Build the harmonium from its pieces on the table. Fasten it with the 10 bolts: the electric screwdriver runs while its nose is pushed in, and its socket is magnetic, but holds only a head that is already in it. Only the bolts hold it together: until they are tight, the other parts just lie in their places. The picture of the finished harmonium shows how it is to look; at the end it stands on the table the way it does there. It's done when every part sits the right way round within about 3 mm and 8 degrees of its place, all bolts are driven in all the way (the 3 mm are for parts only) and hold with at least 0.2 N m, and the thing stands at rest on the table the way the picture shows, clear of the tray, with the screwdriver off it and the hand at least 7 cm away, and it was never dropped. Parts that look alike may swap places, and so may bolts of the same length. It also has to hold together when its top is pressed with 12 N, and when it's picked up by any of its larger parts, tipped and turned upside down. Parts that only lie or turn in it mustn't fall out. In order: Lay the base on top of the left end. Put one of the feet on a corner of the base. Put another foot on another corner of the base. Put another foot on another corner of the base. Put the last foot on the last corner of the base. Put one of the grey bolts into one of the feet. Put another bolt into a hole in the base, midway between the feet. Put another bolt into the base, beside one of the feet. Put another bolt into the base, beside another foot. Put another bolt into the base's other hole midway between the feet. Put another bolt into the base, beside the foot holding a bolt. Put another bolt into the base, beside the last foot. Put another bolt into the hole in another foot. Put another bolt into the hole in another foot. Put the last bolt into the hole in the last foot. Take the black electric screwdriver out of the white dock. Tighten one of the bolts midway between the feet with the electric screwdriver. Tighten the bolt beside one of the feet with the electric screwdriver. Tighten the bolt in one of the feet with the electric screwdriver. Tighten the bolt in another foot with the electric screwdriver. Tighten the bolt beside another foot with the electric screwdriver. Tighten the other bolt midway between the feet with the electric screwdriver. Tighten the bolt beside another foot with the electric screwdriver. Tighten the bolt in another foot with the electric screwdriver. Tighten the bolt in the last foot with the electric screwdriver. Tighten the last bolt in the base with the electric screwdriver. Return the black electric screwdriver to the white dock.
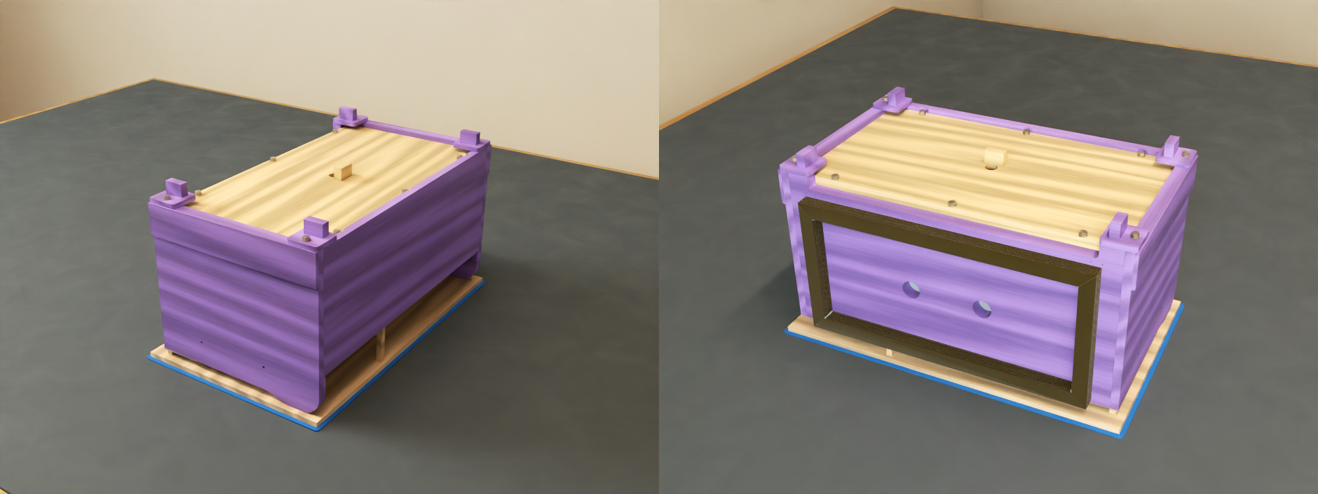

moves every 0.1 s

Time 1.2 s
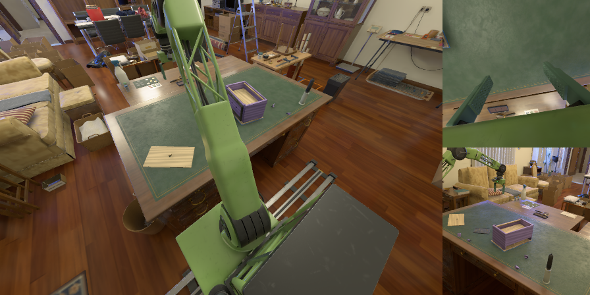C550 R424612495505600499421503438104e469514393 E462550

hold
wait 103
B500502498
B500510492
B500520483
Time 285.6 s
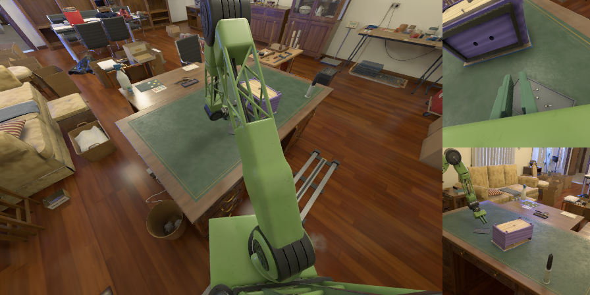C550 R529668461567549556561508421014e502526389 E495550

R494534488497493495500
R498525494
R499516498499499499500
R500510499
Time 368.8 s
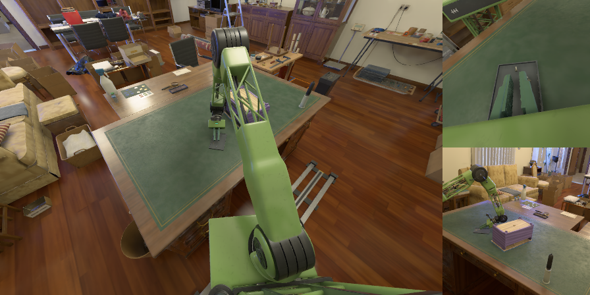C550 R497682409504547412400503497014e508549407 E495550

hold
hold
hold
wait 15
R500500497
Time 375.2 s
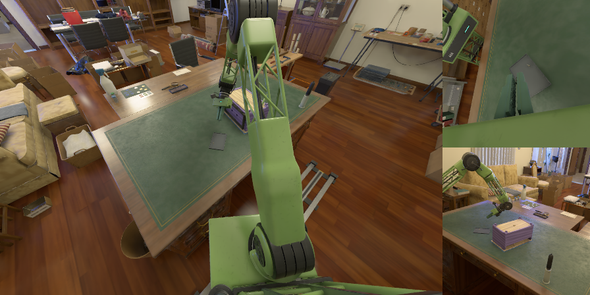C550 R500651426480564426421533551006e523525394 E495550

R506482546507525483500
R505486547507525483500
R506488547508524483500
R507488546508524483500
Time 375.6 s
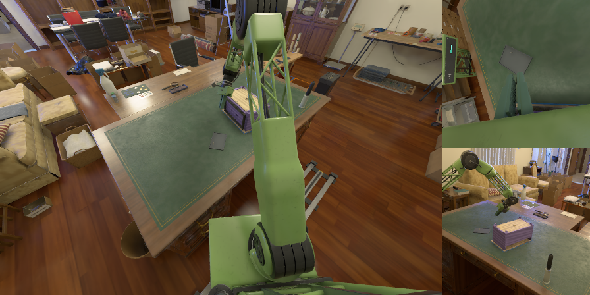C550 R502643444474578443455543578006e528522392 E495550

R506490546508525483500
R506492546508525483500
R506493546508524483500
R507494547508524483500
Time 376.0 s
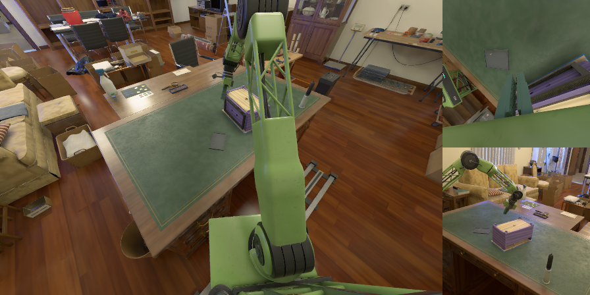C550 R503639461476588459492540591006e529522392 E495550

R507496547509525483500
R508497546509525483500
R508498546508524482500
R508501546508524482500
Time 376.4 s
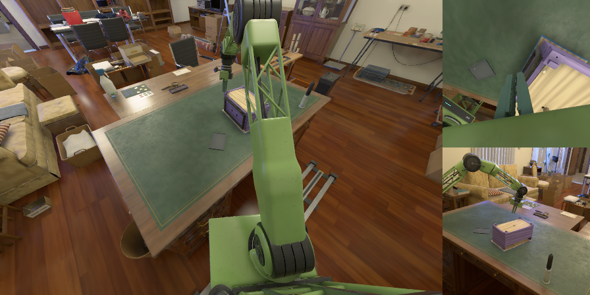C550 R505638483490597478540524589006e527526395 E495550

R507504544508524483500
R508506540507522485500
R506510533506517487500
R504512523504511491500
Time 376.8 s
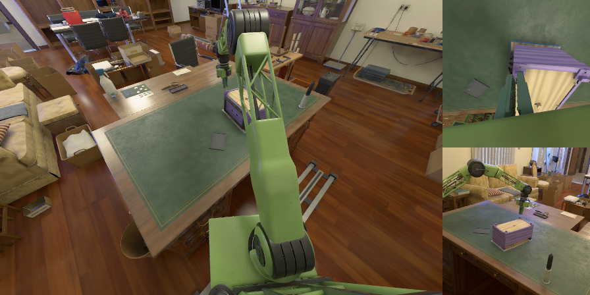C550 R507640497504599488565507575006e522536402 E495550

R501512511502505495500
R500513503501502498500
R499509500
R500505499
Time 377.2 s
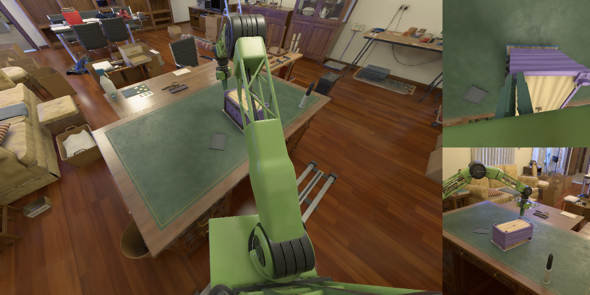C550 R507644500508599490569502572006e521540405 E495550

R500503500
hold
hold
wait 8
R500501500
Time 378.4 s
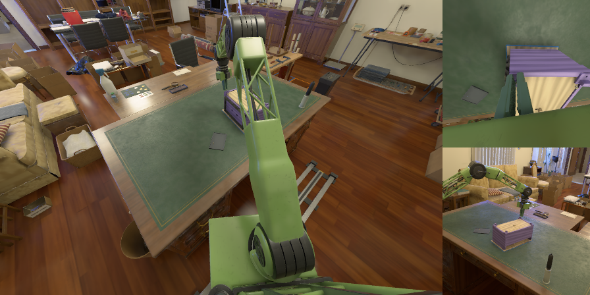C550 R507645500508599490569502572006e521540405 E495550

R499503500
R499504500
R500503500
hold
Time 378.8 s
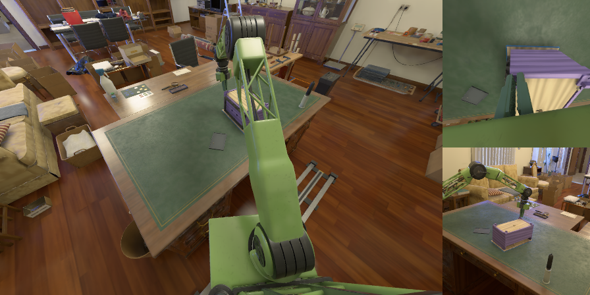C550 R507646500508599490569502572006e521540405 E495550

R500501499
R500501499
R501501500
hold
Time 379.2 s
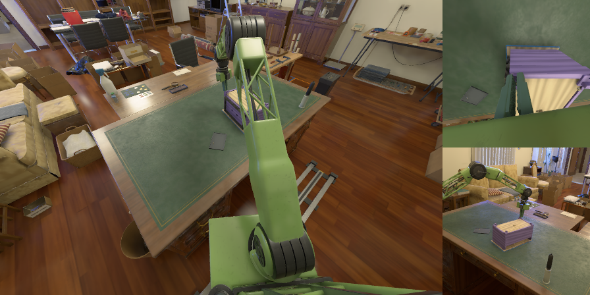C550 R507647500508599490569502572006e521540405 E495550

R500500501499500499500
R499500500498500498500
R499502500497500497500
R500501499497500497500
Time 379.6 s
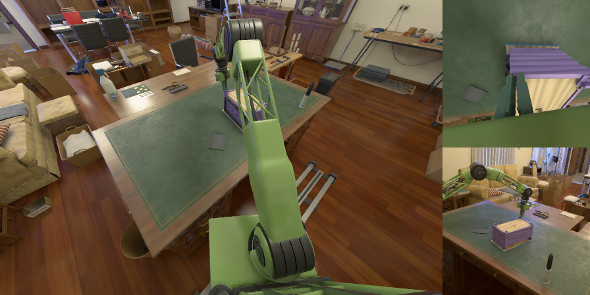C550 R507647500511598487569502572006e520542406 E495550

hold
hold
R500500500
hold
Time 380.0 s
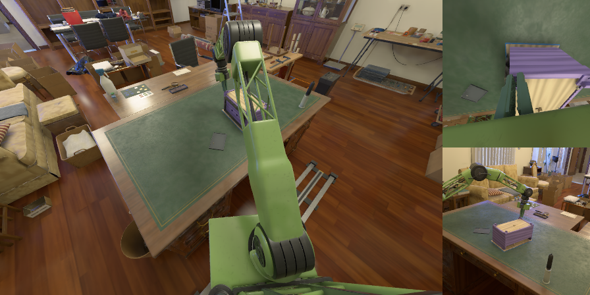C550 R507647500512598486569502572006e519544407 E495550

hold
hold
hold
hold
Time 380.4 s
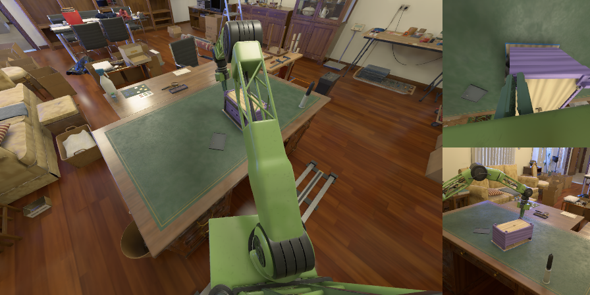C550 R507647500512598486569502572006e519544407 E495550

hold
hold
R500500500500500500514
R500500500500500500504
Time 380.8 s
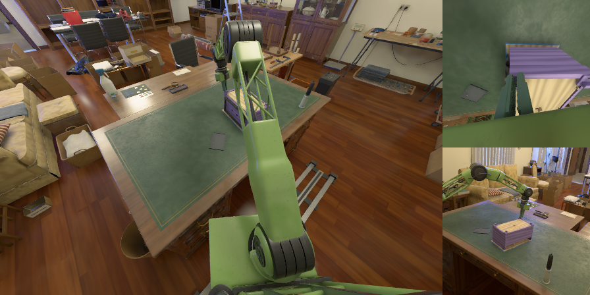C550 R507647500512598486569502572011e519544407 E495550

hold
hold
hold
R500497500
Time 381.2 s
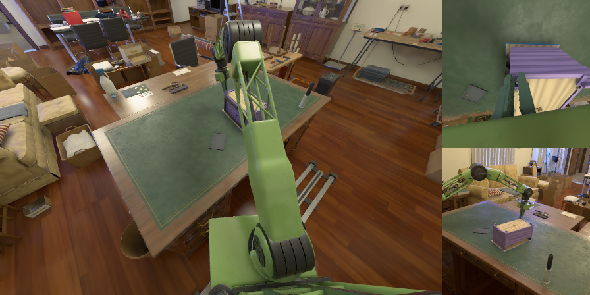C550 R507647500512598486569502572010e519544407 E495550

R500492500
R499487497500498501500
R498486494499496503500
R496487485496490507500
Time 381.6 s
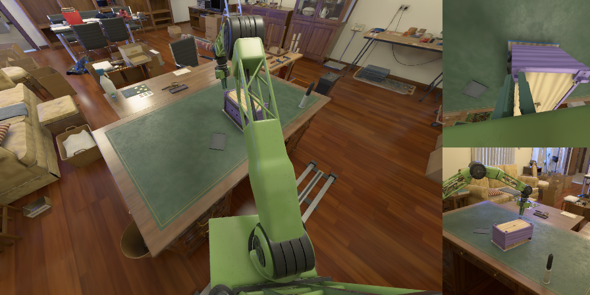C550 R506642498509598485566505575010e520540405 E495550

R493491476493483511500
R491493469492479514500
R489497466491476516500
R489500464490475517500
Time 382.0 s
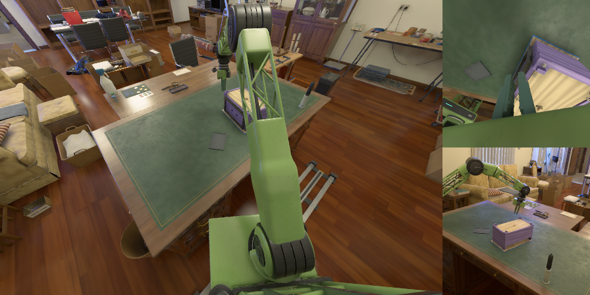C550 R504639486497597476540524589010e523533400 E495550

R489501463490475517500
R490503464490475516500
R490504463490475516500
R490506463490475517500
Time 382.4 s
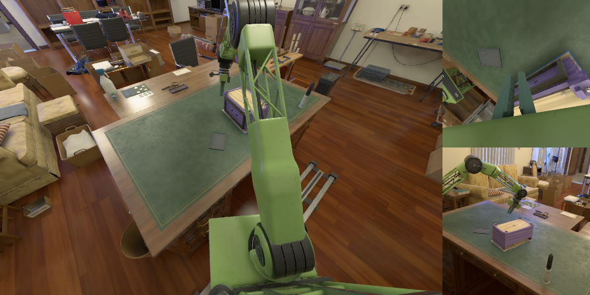C550 R502639471487590459498541591010e524529397 E495550

R491507464490475517500
R491508464489475517500
R490509463489475517500
R491510463490475516500
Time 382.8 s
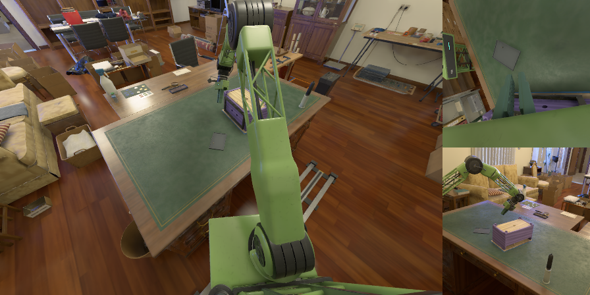C550 R499643456485579441455548575010e523530398 E495550

R491511463490475516500
R491513464490475516500
R491514465490475517500
R491516464490474517500
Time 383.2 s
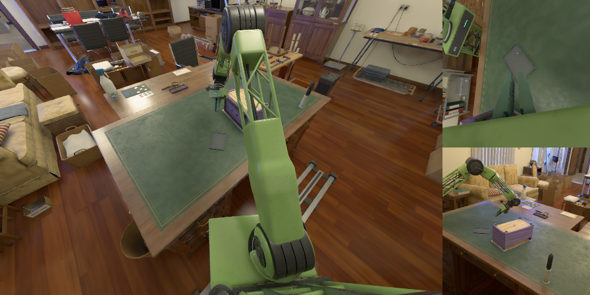C550 R496650440493565424417539540010e518534400 E495550

R491519464490474516500
R491522464490475516500
R492525464490475516500
R493531466491476515500
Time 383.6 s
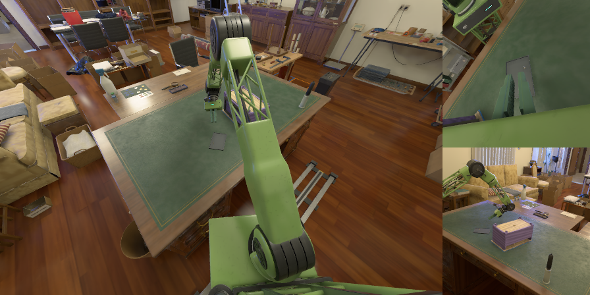C550 R493659428507554416403522506010e508540401 E495550

R493537469491478514500
R496537476493482511500
R497534485496488507500
R499525491498494504500
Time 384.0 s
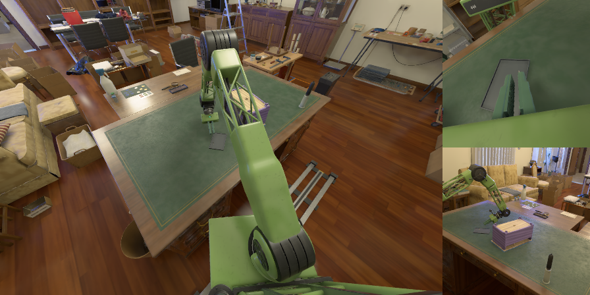C550 R491676418522548415403504477010e499549405 E495550

R500517497499497502500
R500511499
R499508500
R500505500
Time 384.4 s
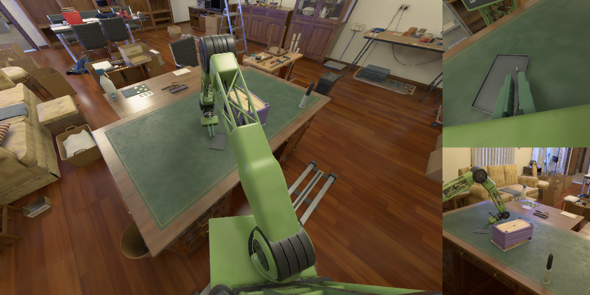C550 R490681417523547415403503476010e497554407 E495550

R500502500
hold
hold
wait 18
R501501496
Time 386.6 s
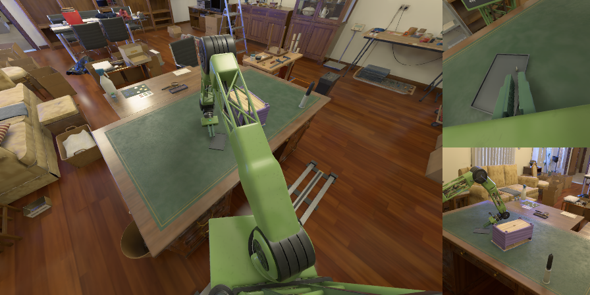C550 R491682417523547415403503476010e497554407 E495550

R502502490
R503502485
R504504483
R504506484
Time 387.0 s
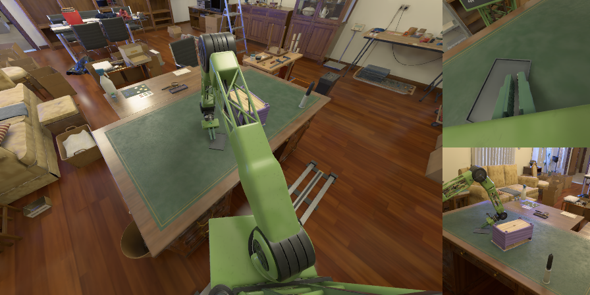C550 R492683411523547415403503476010e497552406 E495550

R502506489
R501505493
R501505497
R501504499
